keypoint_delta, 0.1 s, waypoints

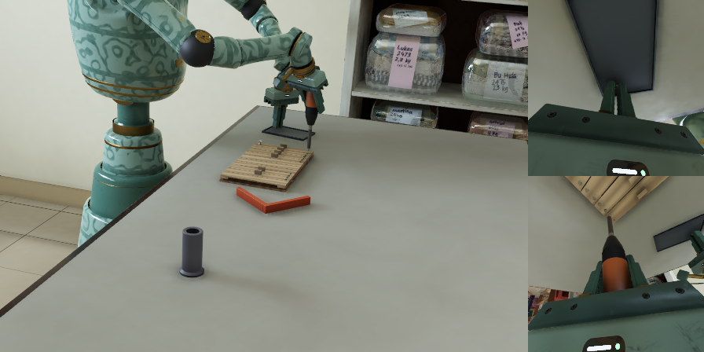R 174 487 1927, 33 88 33, -71 0 71, 37. L 82 623 2207, -8 99 7, -79 -2 -61, 6. Base. Camera 643, 2 34 94, 100 -6 0

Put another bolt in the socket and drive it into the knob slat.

R499499500474499526526499473 L498501505513502482520501488 B500499500
